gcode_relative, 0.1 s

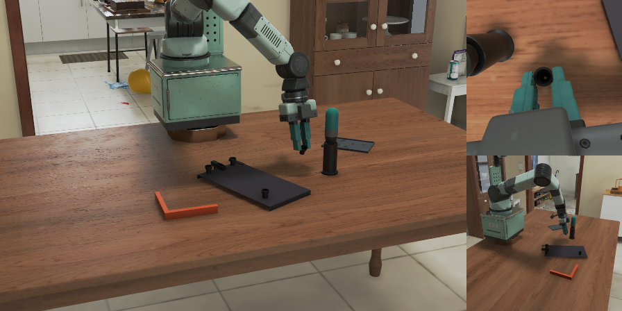R 428 188 79, 24 5 -97, 13 -99 -1, 19. Camera 1975 -529 685, -89 30 -35, 32 95 -1

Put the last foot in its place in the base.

G91 G1 X17.6 Y-13.2 Z-1.7 A0.3 B-2.9 C1.8 S0.3
